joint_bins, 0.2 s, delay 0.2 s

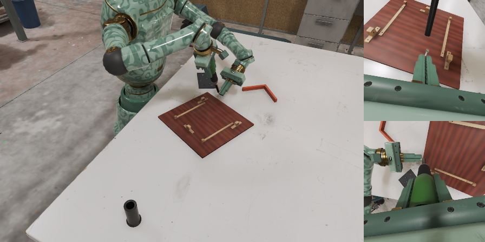R joints 112 57 -83 105 138 -94 77, 528 -210 243, 12 43 -90, 2 -90 -43, 36. L joints 77 9 -70 60 134 -74 127, 556 -100 67, -23 -81 -54, -96 28 -2, 2. Torso joints 217. Base. Camera 815 -1074 792, -32 66 -68, 90 44 0

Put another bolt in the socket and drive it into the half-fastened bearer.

128 128 128 128 128 128 128 2 129 137 127 149 113 126 110 0 128 128 128 128
